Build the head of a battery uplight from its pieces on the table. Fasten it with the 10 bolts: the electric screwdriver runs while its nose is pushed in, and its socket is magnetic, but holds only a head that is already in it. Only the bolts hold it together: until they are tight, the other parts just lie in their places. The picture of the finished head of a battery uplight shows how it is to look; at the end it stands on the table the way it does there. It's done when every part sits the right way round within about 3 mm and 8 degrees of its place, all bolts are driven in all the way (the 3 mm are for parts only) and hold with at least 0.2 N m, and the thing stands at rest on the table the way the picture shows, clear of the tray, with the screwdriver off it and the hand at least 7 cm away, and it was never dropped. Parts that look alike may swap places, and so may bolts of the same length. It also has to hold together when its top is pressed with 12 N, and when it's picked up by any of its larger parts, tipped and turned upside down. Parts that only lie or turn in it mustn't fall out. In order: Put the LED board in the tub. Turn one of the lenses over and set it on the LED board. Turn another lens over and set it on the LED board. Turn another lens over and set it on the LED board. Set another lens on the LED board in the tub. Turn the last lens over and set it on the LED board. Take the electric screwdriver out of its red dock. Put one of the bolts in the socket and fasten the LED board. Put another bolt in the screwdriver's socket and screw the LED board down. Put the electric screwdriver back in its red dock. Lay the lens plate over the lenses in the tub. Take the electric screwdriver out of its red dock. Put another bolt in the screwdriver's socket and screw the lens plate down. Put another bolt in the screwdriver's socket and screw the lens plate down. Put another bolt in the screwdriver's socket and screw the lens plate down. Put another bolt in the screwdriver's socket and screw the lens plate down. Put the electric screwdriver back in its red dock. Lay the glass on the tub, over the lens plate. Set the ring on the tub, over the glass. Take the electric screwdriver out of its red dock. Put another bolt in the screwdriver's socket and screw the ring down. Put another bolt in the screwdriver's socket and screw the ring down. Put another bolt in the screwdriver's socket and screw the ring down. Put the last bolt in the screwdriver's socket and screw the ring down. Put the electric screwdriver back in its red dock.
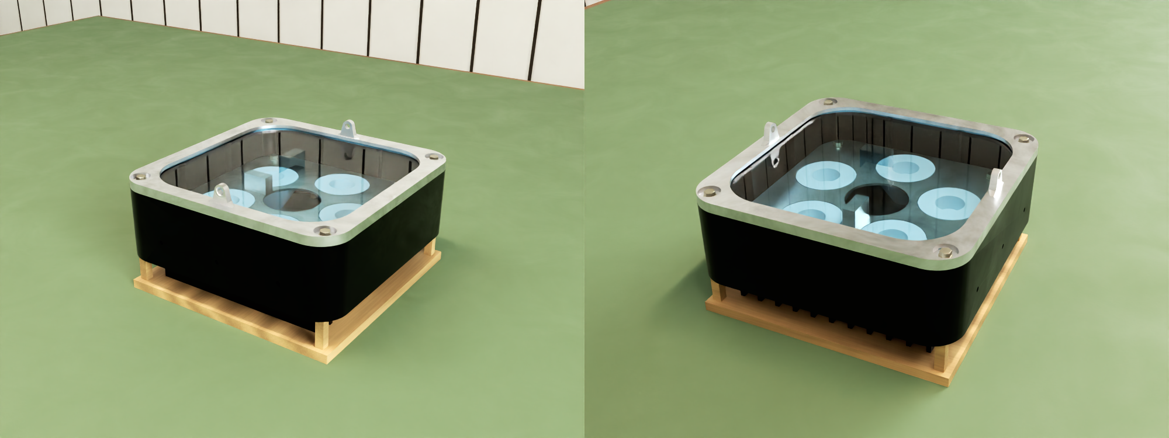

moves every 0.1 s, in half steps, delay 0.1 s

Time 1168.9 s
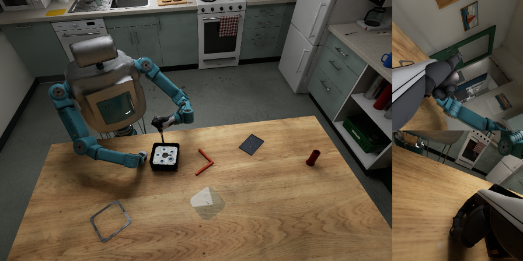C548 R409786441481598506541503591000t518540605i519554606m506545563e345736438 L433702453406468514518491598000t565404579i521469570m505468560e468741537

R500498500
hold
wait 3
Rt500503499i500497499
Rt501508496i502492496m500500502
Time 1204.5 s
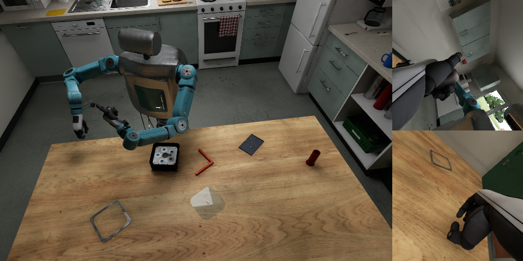C548 R329750469503600500496500400006t518532606i518562608m506544574e297710558 L394681459500468595600491497000t565404579i521469570m505468560e468722458

hold
hold
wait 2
B500499501
B500494509
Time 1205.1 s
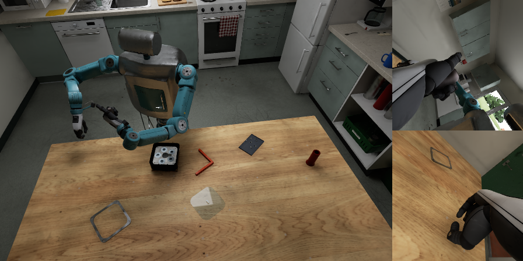C548 R328750469501600500497500400006t518532606i518562608m506544574e297709558 L394681459500468595600491497000t565404579i521469570m505468560e468722458

L500500502 B500483523
B500471538
B501462551
L498498501 B502455561
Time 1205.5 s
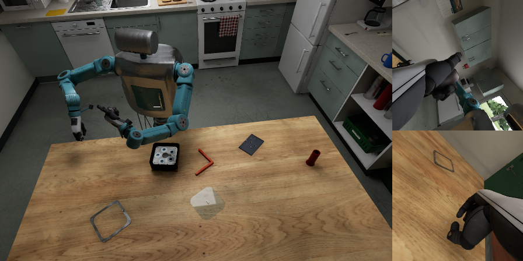C548 R328750463501600500505500400006t518532606i518562608m506544574e291709551 L395681459492468594599491506000t565404579i521469570m505468560e469722463

B502451566
B502450567
B502453564
B502458557
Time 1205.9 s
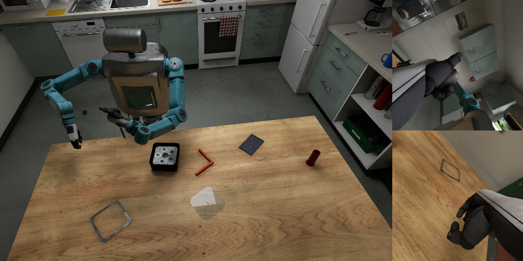C548 R329750448501600500525500403006t518532606i518562608m506544574e275710528 L395681458472468591596491526000t565404579i521469570m505468560e467722477

B501466547
B500476533
B500488517
hold
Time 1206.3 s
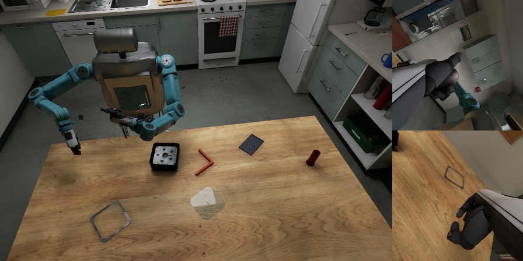C548 R331750439501600501538500407006t518532606i518562608m506544574e266710508 L395681457461468586592491538000t565404579i521469570m505468560e464722486

hold
hold
hold
hold
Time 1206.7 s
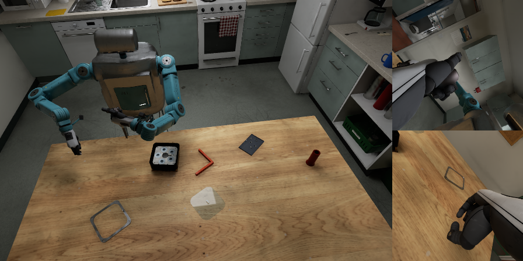C548 R332750439501600500538500407006t518532606i518562608m506544574e266709507 L396681457461468586592491538000t565404579i521469570m505468560e464722487

hold
hold
hold
hold
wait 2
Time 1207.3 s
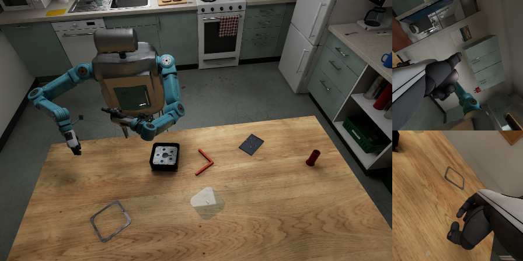C548 R331750439501600500538500407006t518532606i518562608m506544574e266709507 L396681457461468586592491538000t565404579i521469570m505468560e464722487

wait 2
L508502500500496500500
L518508501500490500500
L540520504498478500500
L564534506498462500500
